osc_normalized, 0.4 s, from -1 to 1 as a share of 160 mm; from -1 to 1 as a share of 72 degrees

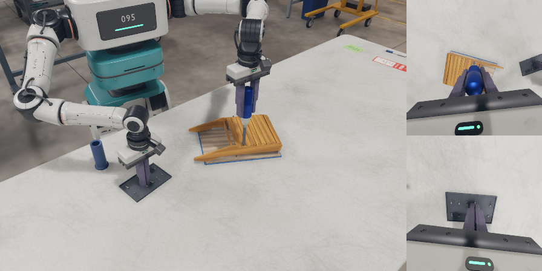R 497 -136 15, -3 -2 -100, 23 -97 1, 2. L 554 211 210, 2 1 -100, 3 -100 -1, 37. Base. Camera 1227 -339 809, -67 39 -63, 51 86 0

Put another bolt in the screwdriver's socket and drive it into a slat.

[0.000, 0.000, 0.000, 0.000, 0.000, 0.000, 1.00, 0.000, 0.001, 0.004, 0.000, 0.000, 0.000, 0.57, 0.000, 0.000, 0.000]
